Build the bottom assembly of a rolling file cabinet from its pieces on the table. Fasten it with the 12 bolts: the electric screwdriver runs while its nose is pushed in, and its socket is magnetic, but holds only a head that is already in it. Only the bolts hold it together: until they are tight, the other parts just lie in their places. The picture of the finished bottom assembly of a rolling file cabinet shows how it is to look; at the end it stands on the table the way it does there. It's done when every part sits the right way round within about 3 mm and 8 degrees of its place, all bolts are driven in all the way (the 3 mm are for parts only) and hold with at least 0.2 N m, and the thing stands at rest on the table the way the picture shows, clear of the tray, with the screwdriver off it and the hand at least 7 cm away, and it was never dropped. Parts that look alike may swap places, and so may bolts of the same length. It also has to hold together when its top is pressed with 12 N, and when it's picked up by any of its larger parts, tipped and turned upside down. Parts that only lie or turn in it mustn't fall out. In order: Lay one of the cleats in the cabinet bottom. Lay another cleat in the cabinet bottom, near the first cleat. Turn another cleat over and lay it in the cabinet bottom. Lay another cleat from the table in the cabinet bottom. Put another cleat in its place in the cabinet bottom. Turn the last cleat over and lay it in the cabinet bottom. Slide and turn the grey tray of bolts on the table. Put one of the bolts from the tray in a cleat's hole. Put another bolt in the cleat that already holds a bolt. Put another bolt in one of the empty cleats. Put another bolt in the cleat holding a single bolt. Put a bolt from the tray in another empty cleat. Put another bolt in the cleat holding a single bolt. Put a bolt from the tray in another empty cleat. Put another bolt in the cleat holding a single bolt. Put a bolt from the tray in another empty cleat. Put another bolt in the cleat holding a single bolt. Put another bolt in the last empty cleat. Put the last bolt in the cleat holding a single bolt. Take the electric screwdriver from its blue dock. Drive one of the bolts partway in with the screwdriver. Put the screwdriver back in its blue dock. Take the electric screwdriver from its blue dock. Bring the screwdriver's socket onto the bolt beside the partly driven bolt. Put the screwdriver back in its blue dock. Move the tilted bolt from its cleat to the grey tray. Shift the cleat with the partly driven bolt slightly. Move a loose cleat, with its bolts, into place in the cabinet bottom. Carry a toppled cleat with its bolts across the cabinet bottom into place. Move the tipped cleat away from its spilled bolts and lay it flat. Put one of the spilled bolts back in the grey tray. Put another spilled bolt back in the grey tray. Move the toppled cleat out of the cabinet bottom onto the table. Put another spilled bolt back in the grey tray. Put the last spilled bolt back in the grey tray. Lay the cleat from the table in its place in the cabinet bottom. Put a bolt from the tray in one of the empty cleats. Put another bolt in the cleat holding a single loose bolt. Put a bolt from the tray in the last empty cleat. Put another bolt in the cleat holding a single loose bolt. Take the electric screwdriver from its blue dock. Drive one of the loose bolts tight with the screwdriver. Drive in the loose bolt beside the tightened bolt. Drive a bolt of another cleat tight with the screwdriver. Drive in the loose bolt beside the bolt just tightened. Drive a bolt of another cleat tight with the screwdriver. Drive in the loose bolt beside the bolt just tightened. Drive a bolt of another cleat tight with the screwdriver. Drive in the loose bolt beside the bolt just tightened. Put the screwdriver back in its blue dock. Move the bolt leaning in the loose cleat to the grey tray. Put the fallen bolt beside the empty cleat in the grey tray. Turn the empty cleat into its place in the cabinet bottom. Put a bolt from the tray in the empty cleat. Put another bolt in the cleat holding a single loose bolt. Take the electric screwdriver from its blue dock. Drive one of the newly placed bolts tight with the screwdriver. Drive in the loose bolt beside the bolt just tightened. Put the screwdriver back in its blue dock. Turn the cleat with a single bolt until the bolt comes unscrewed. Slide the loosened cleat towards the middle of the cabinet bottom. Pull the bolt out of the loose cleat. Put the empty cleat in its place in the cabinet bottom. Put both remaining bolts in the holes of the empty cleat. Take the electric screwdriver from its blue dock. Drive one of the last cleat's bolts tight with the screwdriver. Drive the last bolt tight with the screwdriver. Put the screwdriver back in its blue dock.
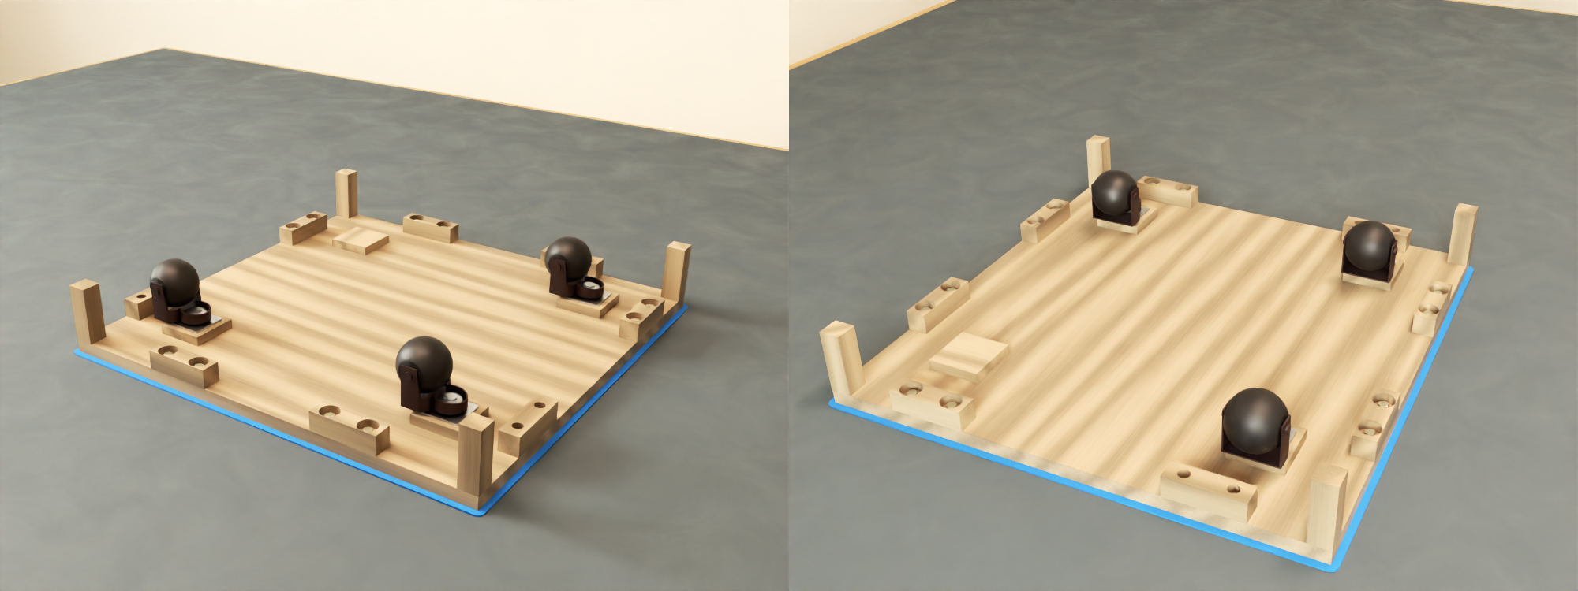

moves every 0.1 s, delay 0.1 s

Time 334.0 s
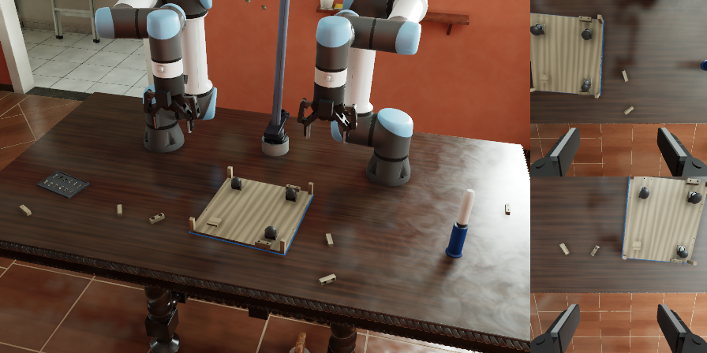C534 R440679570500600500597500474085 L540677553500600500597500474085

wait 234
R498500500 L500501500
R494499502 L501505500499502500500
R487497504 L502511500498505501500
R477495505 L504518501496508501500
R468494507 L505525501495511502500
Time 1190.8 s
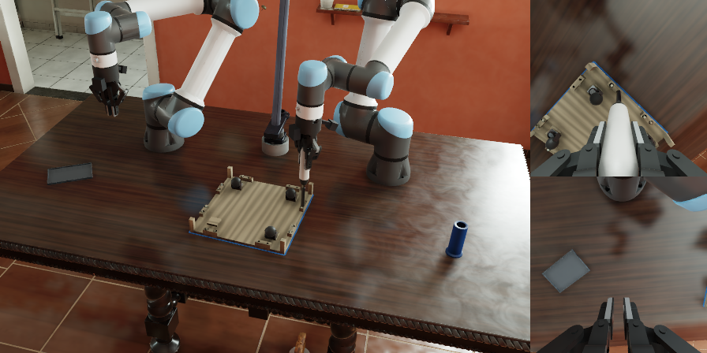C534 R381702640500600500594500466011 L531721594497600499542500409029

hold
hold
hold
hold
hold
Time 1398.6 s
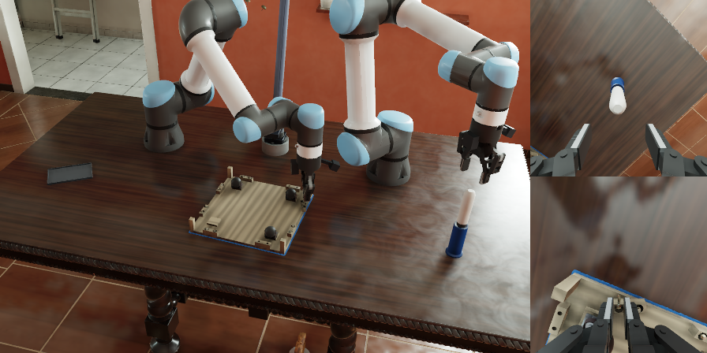C534 R535757601500600500508500400012 L637699546499600499542499409062

R500505500
R499504500
hold
R500500500
hold
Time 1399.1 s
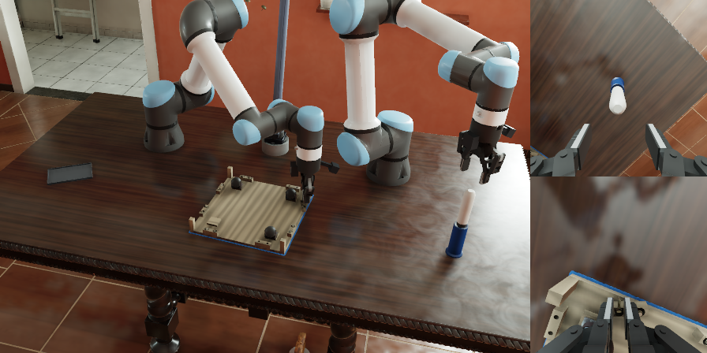C534 R534758601500600500508500400012 L637699546499600499542499409062

hold
hold
hold
hold
hold
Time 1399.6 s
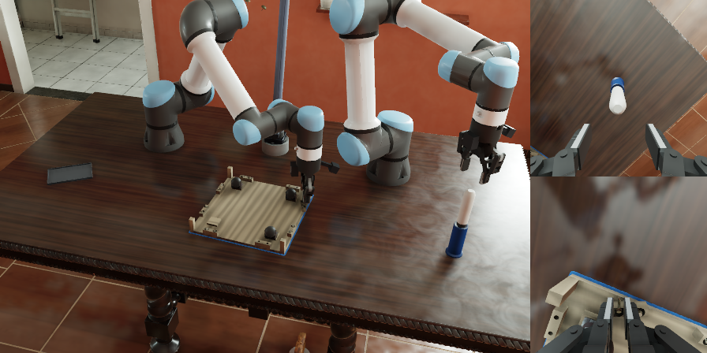C534 R534758601500600500508500400012 L637699546499600499542499409062

hold
hold
hold
R500500500500500500488
hold
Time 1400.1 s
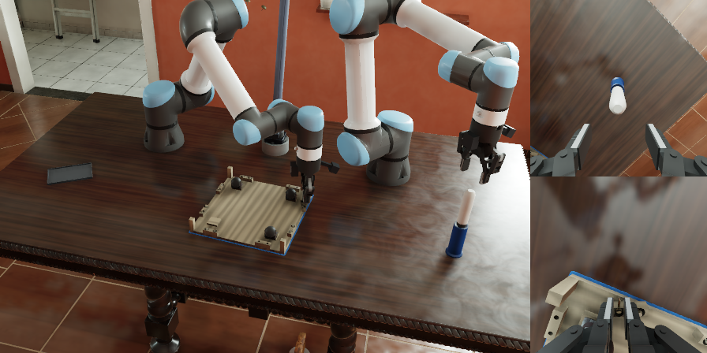C534 R534758601500600499508499400006 L637699546499600499542499409062

hold
hold
hold
hold
hold
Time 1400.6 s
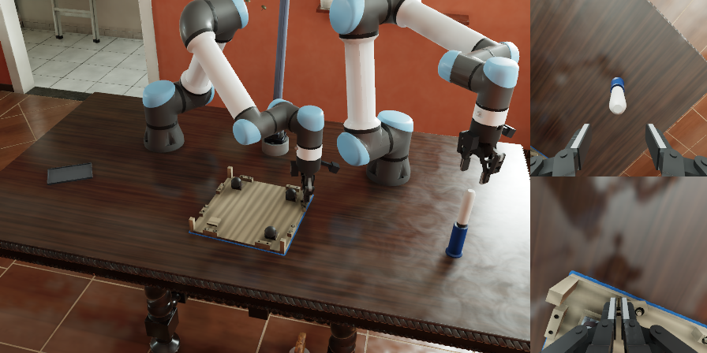C534 R534758601500600500507500400005 L637699546499600499542499409062

hold
hold
hold
hold
hold
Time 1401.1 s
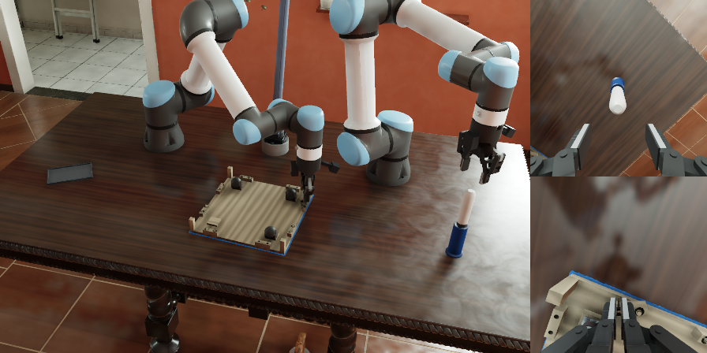C534 R534758601500600499508499400005 L637699546499600499542499409062

hold
hold
hold
hold
hold
hold
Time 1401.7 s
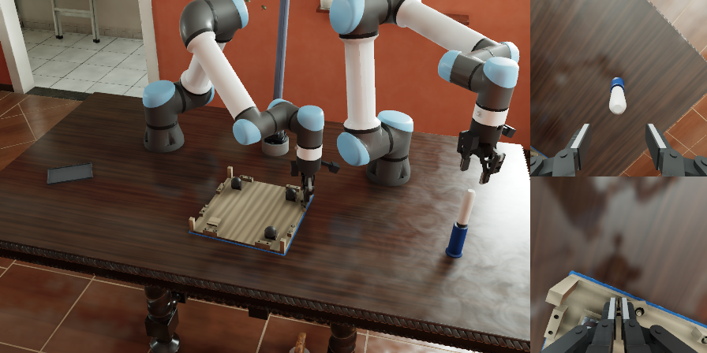C534 R534758601500600499508499400005 L637699546499600499542499409062

hold
hold
hold
hold
hold
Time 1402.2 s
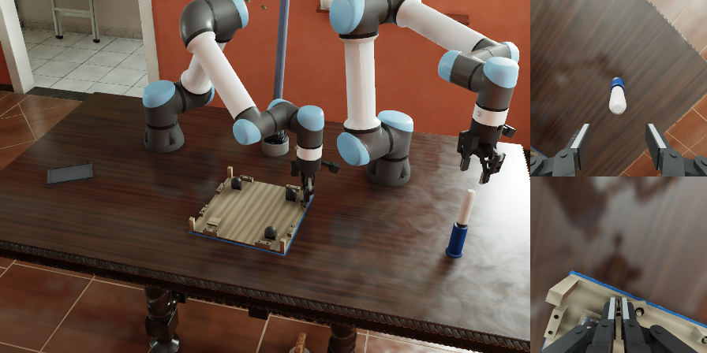C534 R534758601500600499508499400005 L637699546499600499542499409062

hold
hold
hold
hold
hold
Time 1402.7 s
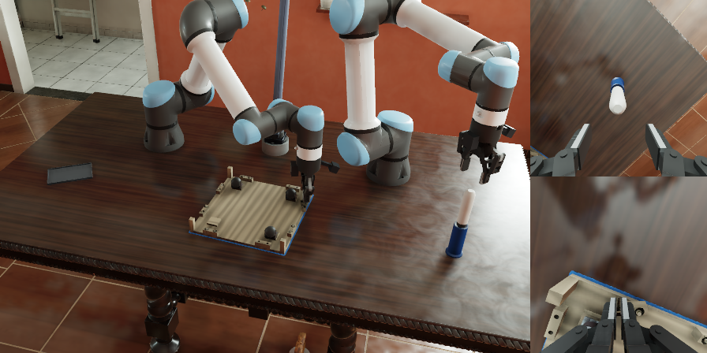C534 R534758601500600499508499400005 L637699546499600499542499409062

hold
hold
hold
hold
hold
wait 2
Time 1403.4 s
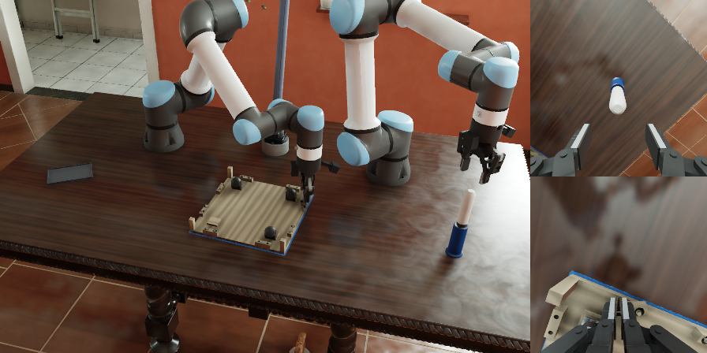C534 R534758601500600499508499400005 L637699546499600499542499409062

hold
hold
hold
hold
hold
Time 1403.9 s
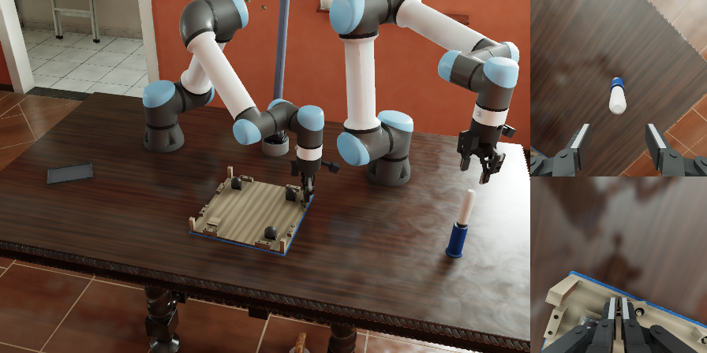C534 R534758601500600499508499400005 L637699546499600499542499409062

hold
hold
hold
hold
hold
hold
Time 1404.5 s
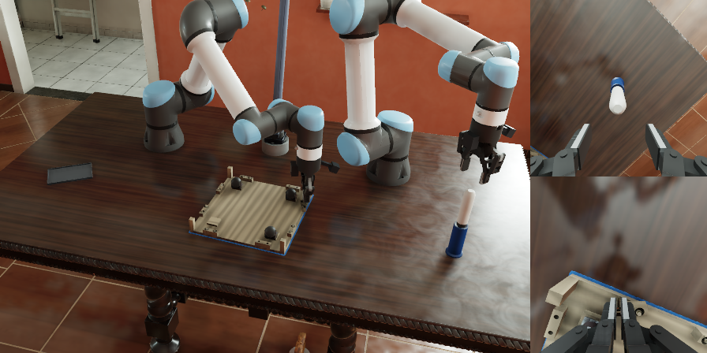C534 R534758601500600499508499400005 L637699546499600499542499409062

hold
hold
hold
hold
hold
hold
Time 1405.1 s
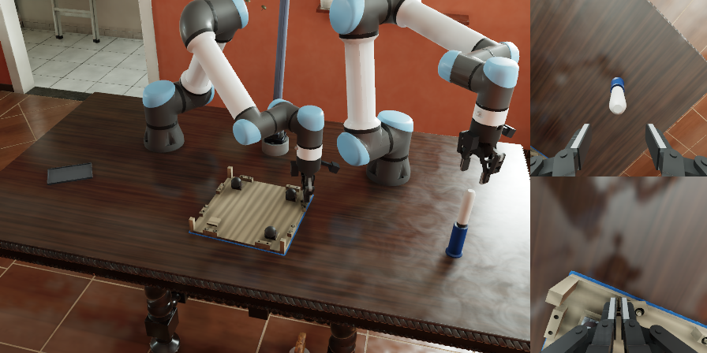C534 R534758601500600499508499400005 L637699546499600499542499409062

hold
hold
hold
hold
hold
hold
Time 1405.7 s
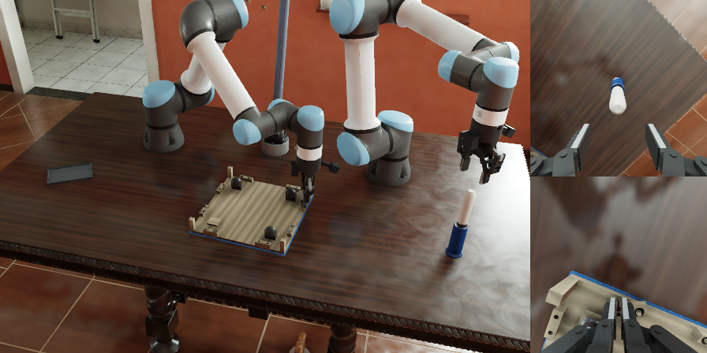C534 R534758601500600499508499400005 L637699546499600499542499409062

R500500500
hold
hold
R500499500
hold
hold
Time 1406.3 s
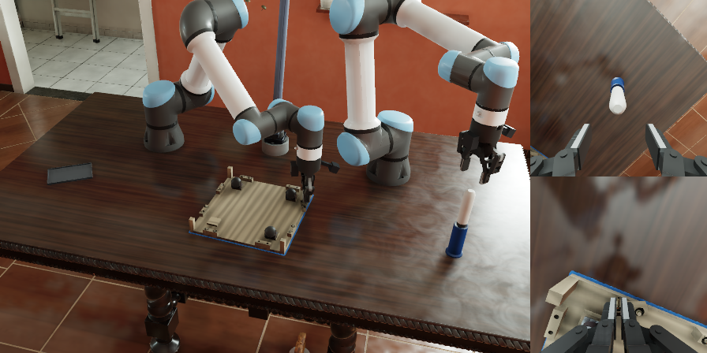C534 R534758601500600500508500400005 L637699546499600499542499409062

R500498500
hold
hold
R500498500
hold
